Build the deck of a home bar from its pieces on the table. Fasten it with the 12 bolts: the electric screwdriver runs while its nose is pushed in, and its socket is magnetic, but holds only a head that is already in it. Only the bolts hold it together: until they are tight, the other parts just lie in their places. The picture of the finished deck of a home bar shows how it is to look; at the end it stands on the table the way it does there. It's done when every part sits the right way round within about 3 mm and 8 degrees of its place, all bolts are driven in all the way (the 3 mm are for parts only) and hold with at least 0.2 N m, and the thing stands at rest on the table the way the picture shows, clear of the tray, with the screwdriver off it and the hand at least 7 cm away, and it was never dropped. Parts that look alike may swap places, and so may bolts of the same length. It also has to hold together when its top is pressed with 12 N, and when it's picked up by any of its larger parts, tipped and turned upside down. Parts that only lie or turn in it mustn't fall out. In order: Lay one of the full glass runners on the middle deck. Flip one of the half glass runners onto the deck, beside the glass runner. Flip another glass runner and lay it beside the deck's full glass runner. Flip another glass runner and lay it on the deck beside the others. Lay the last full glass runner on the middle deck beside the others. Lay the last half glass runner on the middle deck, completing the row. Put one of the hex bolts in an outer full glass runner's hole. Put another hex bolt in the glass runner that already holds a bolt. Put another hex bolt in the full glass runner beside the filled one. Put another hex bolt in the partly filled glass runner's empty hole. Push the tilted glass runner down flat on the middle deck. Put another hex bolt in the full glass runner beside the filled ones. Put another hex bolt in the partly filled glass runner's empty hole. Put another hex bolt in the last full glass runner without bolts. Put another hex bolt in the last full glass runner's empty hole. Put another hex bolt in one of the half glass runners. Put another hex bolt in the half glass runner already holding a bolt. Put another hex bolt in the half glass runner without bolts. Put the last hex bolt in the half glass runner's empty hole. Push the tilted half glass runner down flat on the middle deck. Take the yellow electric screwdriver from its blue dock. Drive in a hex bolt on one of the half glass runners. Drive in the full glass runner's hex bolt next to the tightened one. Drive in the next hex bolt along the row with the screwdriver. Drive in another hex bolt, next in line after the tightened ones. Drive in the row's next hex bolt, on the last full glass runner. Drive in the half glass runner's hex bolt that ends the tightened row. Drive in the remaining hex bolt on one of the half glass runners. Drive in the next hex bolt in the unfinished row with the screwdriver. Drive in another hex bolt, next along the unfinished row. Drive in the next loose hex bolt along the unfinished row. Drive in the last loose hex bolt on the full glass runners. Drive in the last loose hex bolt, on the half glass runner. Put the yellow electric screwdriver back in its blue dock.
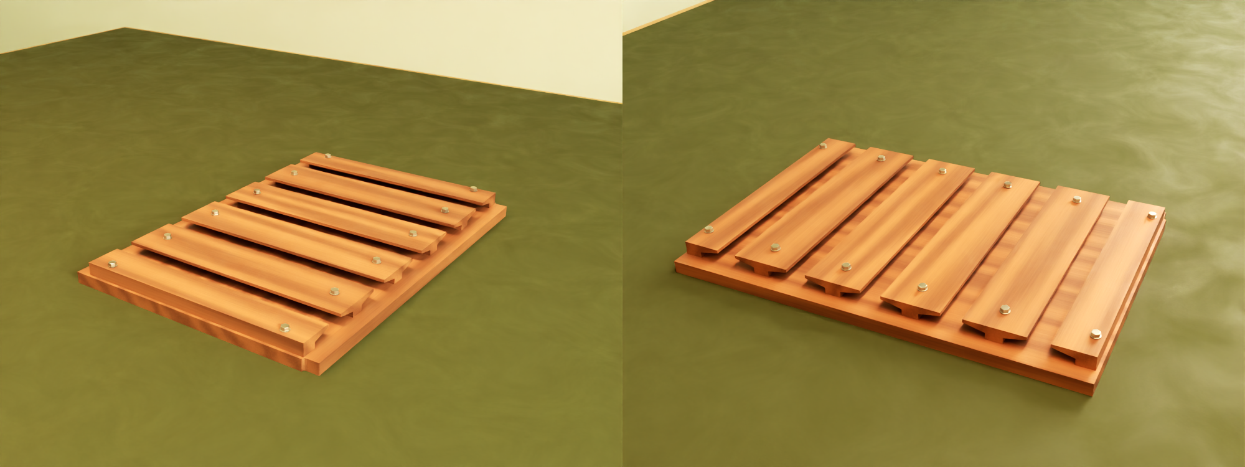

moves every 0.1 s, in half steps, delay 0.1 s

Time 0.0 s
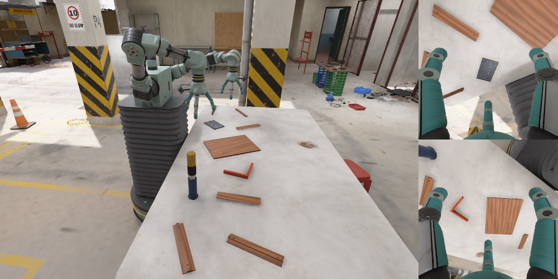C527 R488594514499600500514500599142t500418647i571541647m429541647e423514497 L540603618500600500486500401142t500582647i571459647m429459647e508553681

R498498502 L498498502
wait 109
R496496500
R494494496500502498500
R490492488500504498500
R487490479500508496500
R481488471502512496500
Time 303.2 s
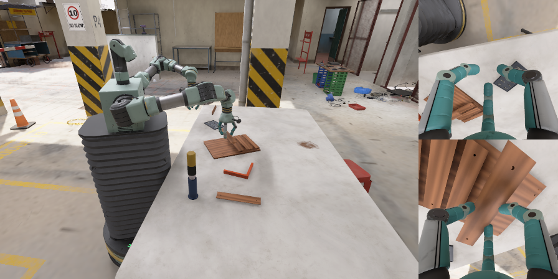C527 R527649554500600500405500469045t500466646i524515646m475515646e496567495 L471630630500600500480501598036t500526647i522487646m478487647e411559665

R498550510
R498548508
R498542506
R498532504
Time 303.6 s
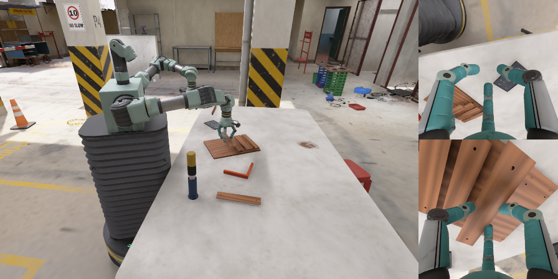C527 R527656556501600500405501469045t500466646i524515646m475515646e496572496 L471630630500600499480501598036t500526647i522487646m478487647e411559665

R500522500
hold
hold
hold
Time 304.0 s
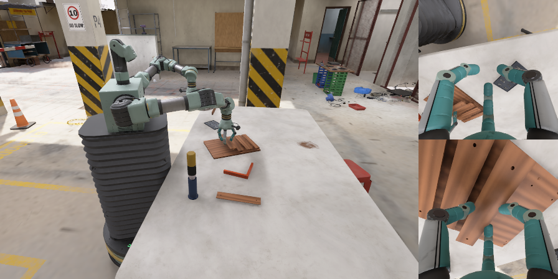C527 R528660557501600500405501469045t500466646i524515646m475515646e496575498 L471630630500600499480501598036t500526647i522487646m478487647e411559665

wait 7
R496498498
R496502498
R496510498
R496518500
R496522500
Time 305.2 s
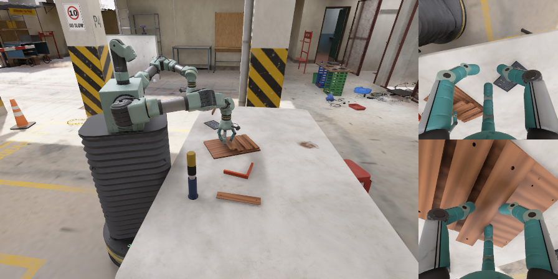C527 R527661557501600500405501469045t500466646i524515646m475515646e496575498 L471630630500600500480501598036t500526647i522487646m478487647e411559665

R496520500
R496516498
hold
R498506496
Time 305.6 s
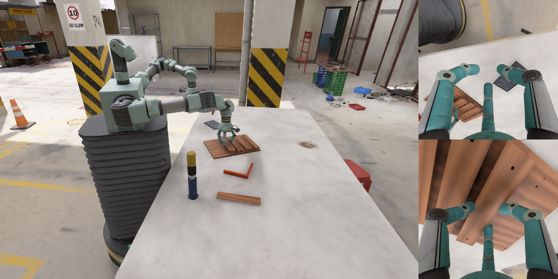C527 R527664557501600500405501469045t500466646i524515646m475515646e496578498 L471630630500600499480501598036t500526647i522487646m478487647e411559665

Ri501496499
hold
hold
Ri500497500
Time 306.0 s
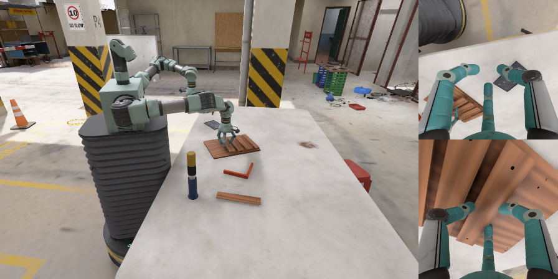C527 R527665557501600500405501469045t500466646i525514645m475515646e496579498 L471630630500600500480501598036t500526647i522487646m478487647e411559665

Rt500506498
hold
hold
hold
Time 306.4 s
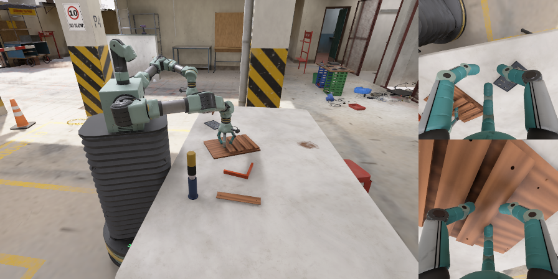C527 R527665557501600500405501469045t500466646i525515646m475515646e496579498 L471630630500600499480501598036t500526647i522487646m478487647e411559665

Rt500506499
R496498498502502498500
R496502498e500500502
R496504498504502498500 Le506500498
R498504496
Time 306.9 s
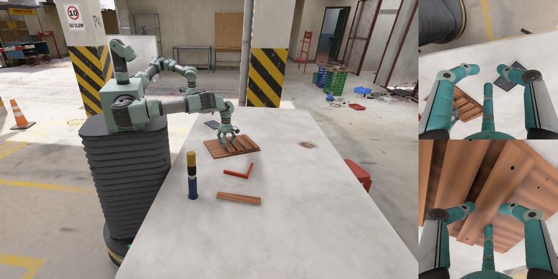C527 R527666557502600501405502470045t500466646i525515646m475515646e496578498 L471630630500600499480501598036t500526647i522487646m478487647e411559665

R498506496
hold
Ri496498499m504497499
hold
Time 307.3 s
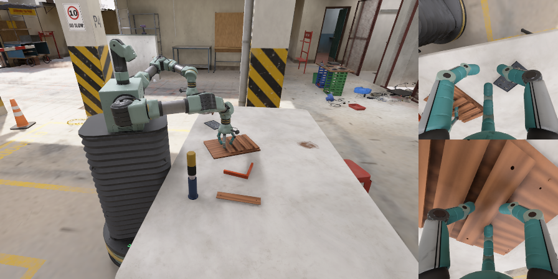C527 R527667557502600502404502470045t500466647i525514646m475515646e496579497 L471630630500600500480501598036t500526647i522487646m478487647e411559665

hold
Rt500507499i497497499
hold
Ri498496499
Ri499496499m502496499
hold
Rt500507498
Rt500503499i499498500m501498500
R496498498t500501500i500501500m500501500
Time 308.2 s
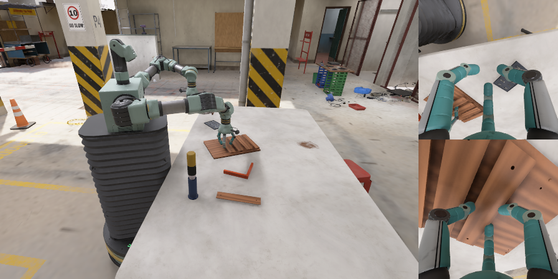C527 R527667557502600502405503470042t500467647i523514645m477515646e496579497 L471630630500600499480501598036t500526647i522487646m478487647e411559665

R494498498t500498500i501501500m499501500
Rt500497500i503501500m497501500
Rt500496500i504502500m496502500
Rt500493499i510505500m491504500
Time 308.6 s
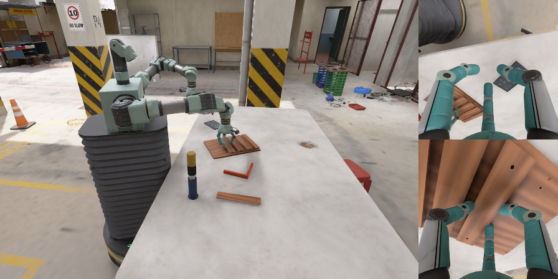C527 R527667557502600502405502470046t500464647i523515645m476516646e496579497 L471630630500600500480501598036t500526647i522487646m478487647e411559665

R498498496i512506501m491503501
Rt500499499i512505501
Rt500501500i510504501m495501500
Rm496501500
